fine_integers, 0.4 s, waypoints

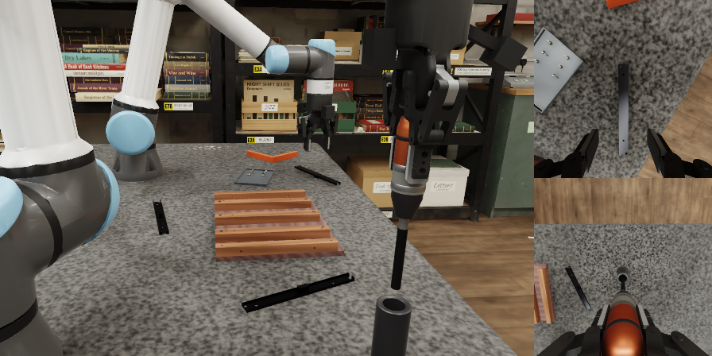R 520 -445 278, 0 -1 -100, 0 -100 1, 34. L 602 367 105, 0 -1 -100, 90 44 -1, 63. Camera 337 -841 379, 9 95 -30, 100 -9 1
52033,-44458,27792,31347,-26,-49,3432,60241,36726,10482,16637,26620,-131,6268

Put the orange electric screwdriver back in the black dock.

52168,-44463,21414,31345,-27,-52,2475,60240,36743,10490,16638,26617,-133,6267
